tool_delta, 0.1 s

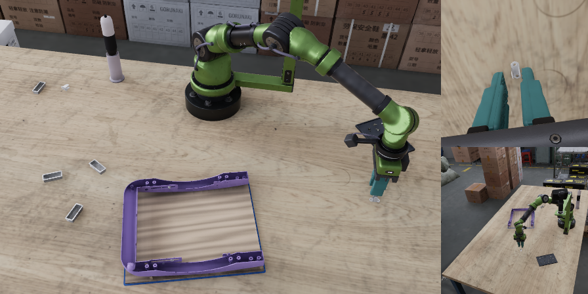R 381 907 759, 0 100 1, 15 -1 99, 19. Camera 961, 0 71 70, 100 0 0

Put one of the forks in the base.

R495501512501500498500
